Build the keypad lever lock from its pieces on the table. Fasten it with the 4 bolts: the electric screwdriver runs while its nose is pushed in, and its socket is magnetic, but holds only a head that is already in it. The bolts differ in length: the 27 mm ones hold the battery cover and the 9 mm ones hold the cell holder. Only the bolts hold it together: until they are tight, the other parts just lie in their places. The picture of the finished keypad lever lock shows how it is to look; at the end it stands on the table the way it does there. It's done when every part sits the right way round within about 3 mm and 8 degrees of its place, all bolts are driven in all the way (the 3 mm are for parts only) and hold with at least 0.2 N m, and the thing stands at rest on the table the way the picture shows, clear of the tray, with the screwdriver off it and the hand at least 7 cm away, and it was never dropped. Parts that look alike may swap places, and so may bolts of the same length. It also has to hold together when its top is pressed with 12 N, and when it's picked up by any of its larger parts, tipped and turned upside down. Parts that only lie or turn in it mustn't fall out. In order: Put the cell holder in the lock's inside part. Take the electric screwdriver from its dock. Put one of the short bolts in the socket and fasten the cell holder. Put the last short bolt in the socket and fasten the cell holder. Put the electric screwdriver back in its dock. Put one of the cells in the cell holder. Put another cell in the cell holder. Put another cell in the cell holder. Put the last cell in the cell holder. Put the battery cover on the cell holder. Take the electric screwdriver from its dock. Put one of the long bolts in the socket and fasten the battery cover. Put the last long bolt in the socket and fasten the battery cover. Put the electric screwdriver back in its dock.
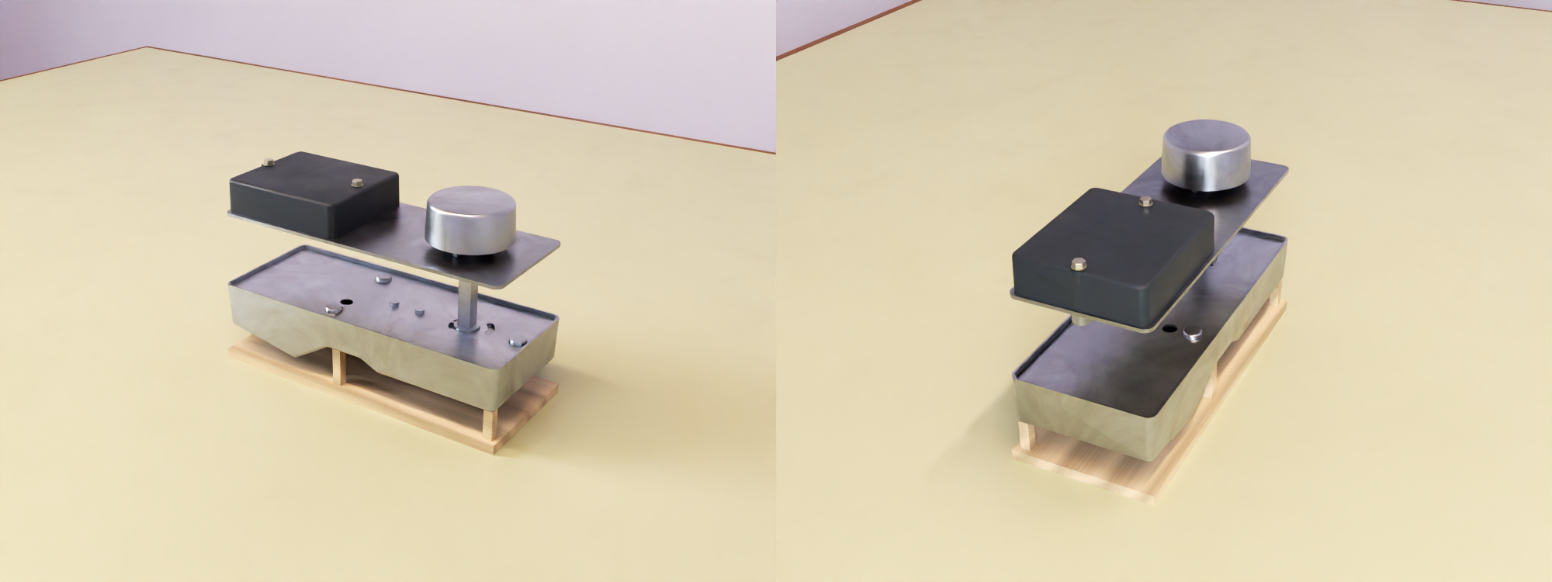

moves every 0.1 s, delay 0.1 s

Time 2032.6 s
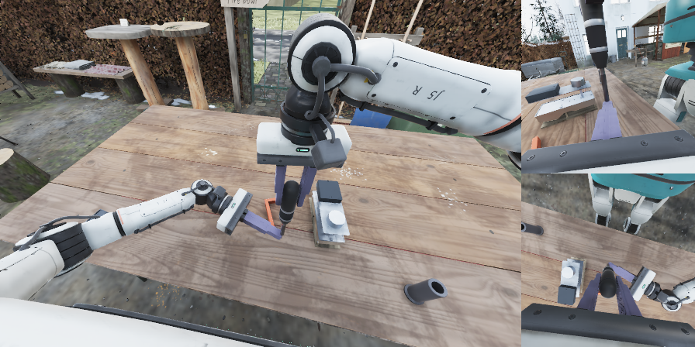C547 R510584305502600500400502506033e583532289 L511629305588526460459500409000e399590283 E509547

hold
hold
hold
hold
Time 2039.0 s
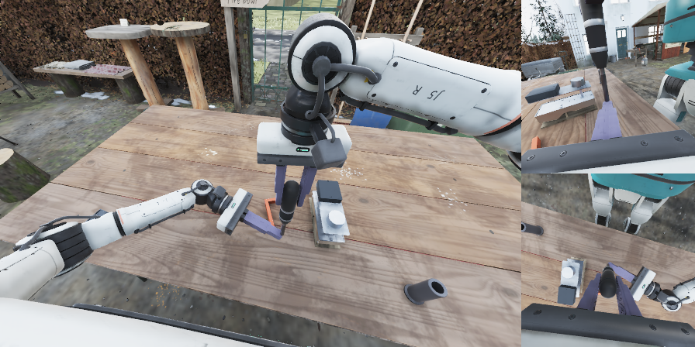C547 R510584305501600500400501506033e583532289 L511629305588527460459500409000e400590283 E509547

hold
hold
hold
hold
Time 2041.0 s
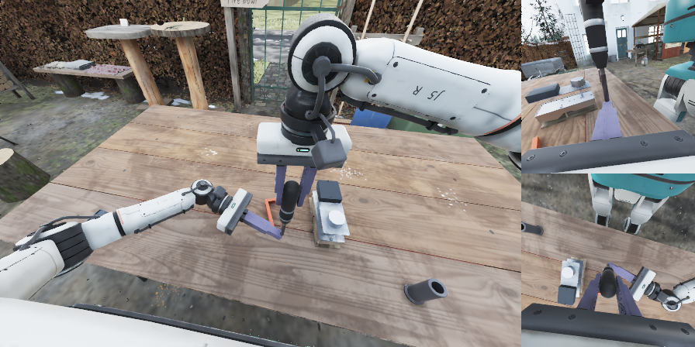C547 R510584305501600500400501506033e583532289 L511629305588527460459500409000e399590283 E509547

hold
hold
hold
hold
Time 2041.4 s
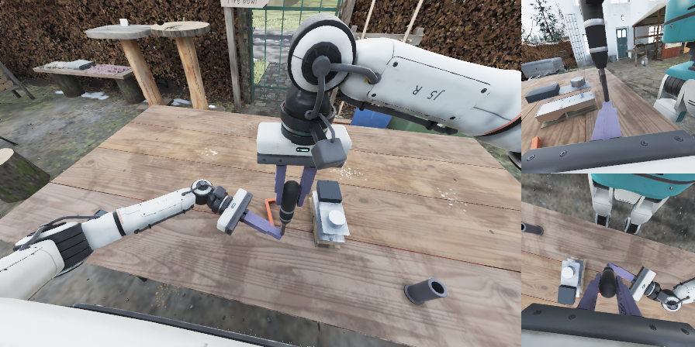C547 R510584305501600500400501506033e583532289 L511629305588527460459500409000e399590283 E509547

hold
hold
hold
hold
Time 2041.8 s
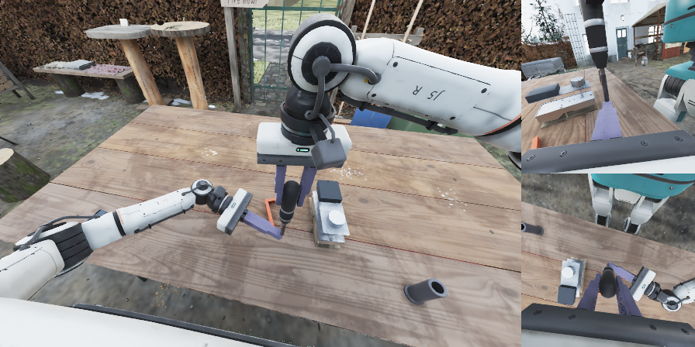C547 R510584305502600500400502506033e583532289 L511629305588527460459500409000e400590283 E509547

hold
hold
hold
hold
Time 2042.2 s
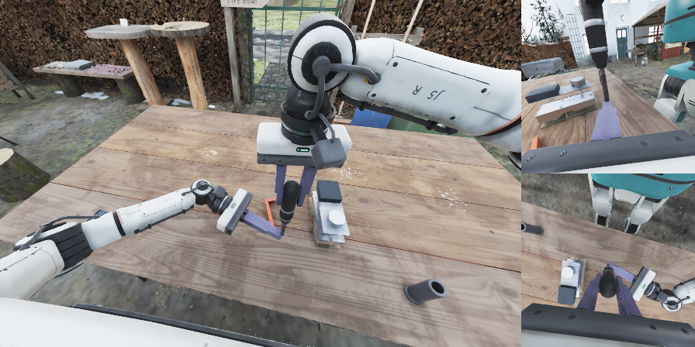C547 R510584305502600500400502506033e583532289 L511629305588527461459500409000e399590283 E509547

hold
hold
hold
hold
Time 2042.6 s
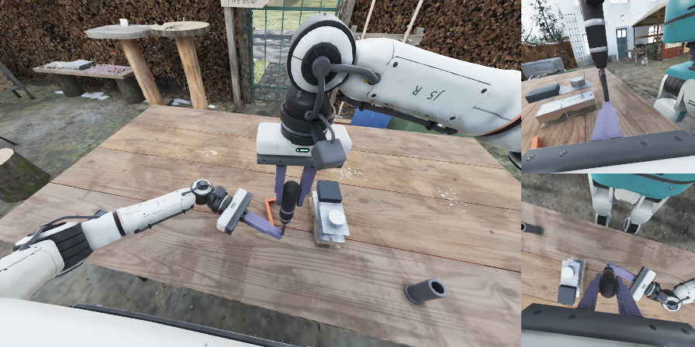C547 R510584305501600500400501506033e583532289 L511629305588527460459500409000e400590283 E509547

hold
hold
hold
hold
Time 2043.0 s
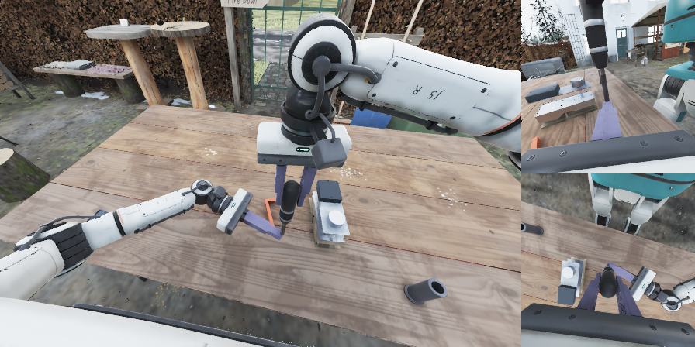C547 R510584305502600500400502506033e583532289 L511629305588527460459500409000e400590283 E509547

L500500500500500500514
hold
hold
hold
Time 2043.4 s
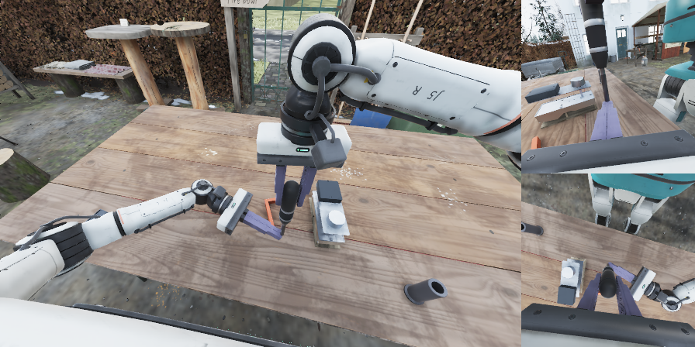C547 R510584305501600500400501506033e583533289 L511629305588526460459500409014e400590283 E509547

hold
L498501500
R500498500e501492499 L496501501
Re502488498 L491501503
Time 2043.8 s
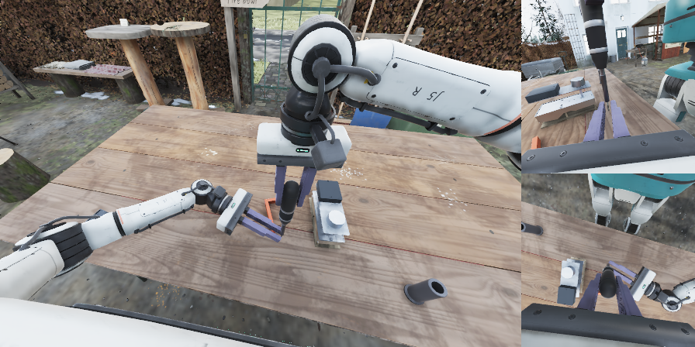C547 R510584305501600500400501506033e584531289 L510629305588527460459500409014e399590282 E509547

R499497499 L486500505
R500498499 L477497508
L469494513499500501500
R502499502 L462492516496499504500
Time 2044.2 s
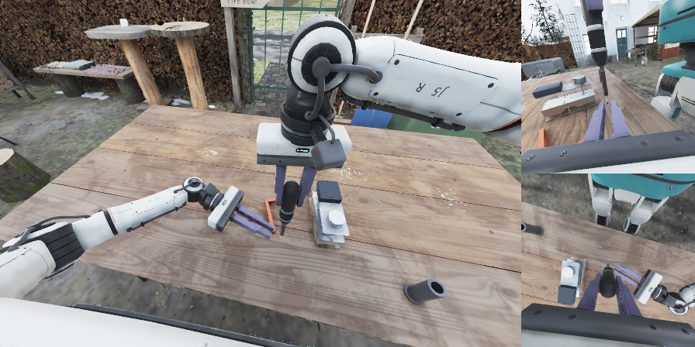C547 R510584305501600500400501506033e584530288 L498628310588527460459498409014e395587282 E509547

R505498504500501500500 L456491517492497508500e478479501
R510496506500503500500e508495496 L452494514487494512500
R515493509500504500500 L450497510482492516500
R519491512500505500500 L450498507479490519500
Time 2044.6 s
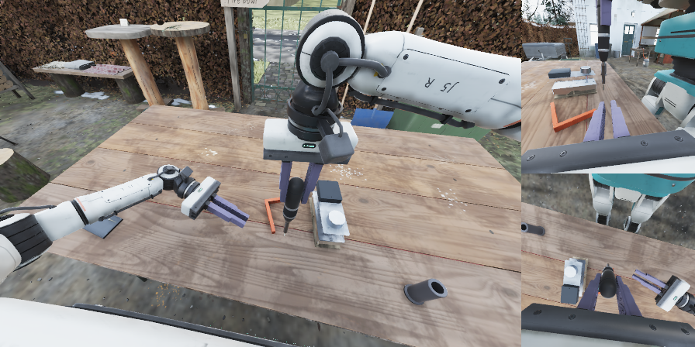C547 R515582308501600500401501511033e587528287 L476625316585537463473470409014e385577280 E509547

R522490514500506500500 L452500506478488521500
R523488515500507500500e514492491 L454502505478486522500
R523486515500508500500e512484490 L455503505477485523500
R522486515500509499500 L456504504477483522500
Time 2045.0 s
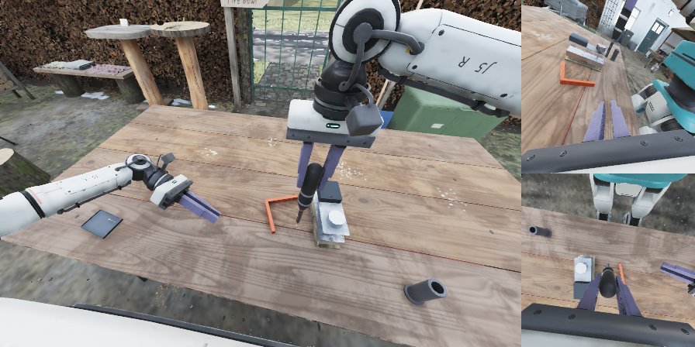C547 R526577315501600499403501522033e593525283 L456625318578553466509436423014e376566277 E509547

R521487515501509499500 L457505504479481522500
R520487515501509500500 L458505503480480522500
R520486514500509500500 L459503503480479521500
R521487514500509500500e506490493 L459502504481478520500
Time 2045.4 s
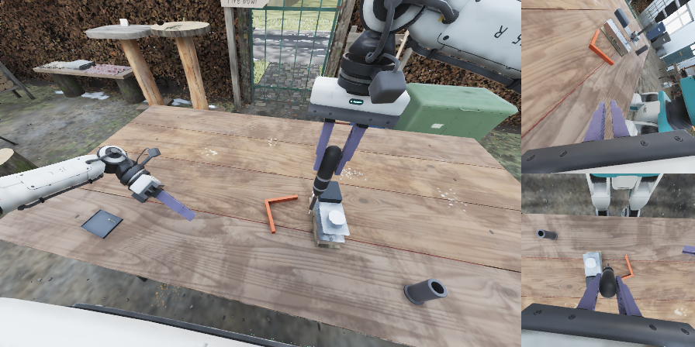C547 R535572322501600499407502536033e596522280 L437626319568567471552427455014e370558273 E509547

R521488515500509500500e506484491 L458501504482477520500
R521488515500509500500 L460502503483476520500
R522489516501508500500 L462503503484475519500
R522492516501507500500 L463503505485473519500
